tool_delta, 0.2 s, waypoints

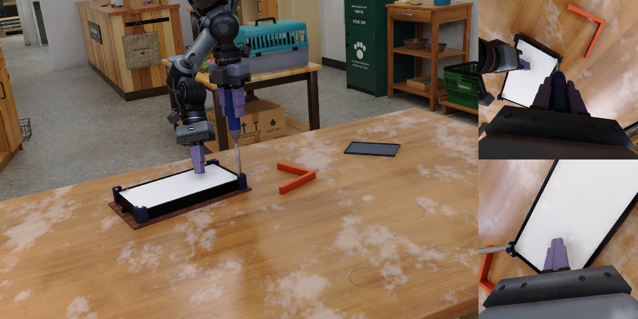R -158 529 1386, 4 88 -48, -94 19 27, 0. L -50 365 1338, 0 100 0, 77 0 -63, 30. Base. Camera 583, -3 35 94, 100 10 0

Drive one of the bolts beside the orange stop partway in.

R497502504500500500502 L500500501500500500470
